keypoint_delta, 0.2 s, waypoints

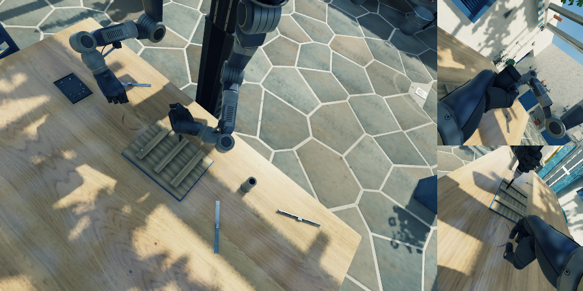R -272 814 567, 1 100 0, 69 0 -72, 2, tips 17 35 107, 18 59 108, 6 43 74, -10 40 66, -21 40 59. L -50 696 481, -50 -5 86, 85 13 50, 0, tips 35 -63 103, 20 -36 71, 6 -34 71, -9 -30 66, -21 -28 65. Base. Camera 907, 15 89 42, 99 -17 0

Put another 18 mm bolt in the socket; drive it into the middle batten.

R500500500t500500500i500500500m500500500r500499500l500500499 L501504500499499500499499500t499497499i502492484m500492486r498488489l499488480 B500500500
